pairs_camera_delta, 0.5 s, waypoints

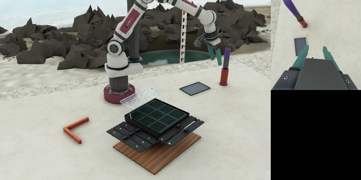R 397 -146 1420, 33 71 62, 38 51 -78, 50. Camera 773, -3 -88 -47

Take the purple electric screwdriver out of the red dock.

position x=+77 y=-70 z=+111 rotation rx=+0.1 ry=-18.8 rz=-21.0
